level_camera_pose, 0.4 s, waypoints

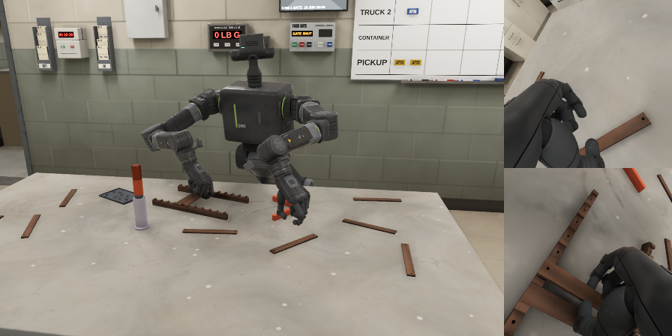R -201 603 1493, -20 98 7, 86 21 -46, 7, tips 18 31 106, 19 62 108, 7 45 63, -10 43 56, -22 41 51. L 106 544 1148, 0 100 0, -60 0 80, 18, tips 17 -24 106, 17 -70 107, 6 -44 74, -10 -40 66, -21 -39 59. Base. Camera 618, 0 31 95, 100 1 0
R450651623480598507586521454007t500500500i500500500m500500500r500500500l500500500 L526636537500600500440500580018t500500500i500500500m500500500r500500500l500500500 B500500500

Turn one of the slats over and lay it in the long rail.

R450651623480598507586520454012t499496500i499503500l501499501 L526636537500600500440499580018t500499500l500500499
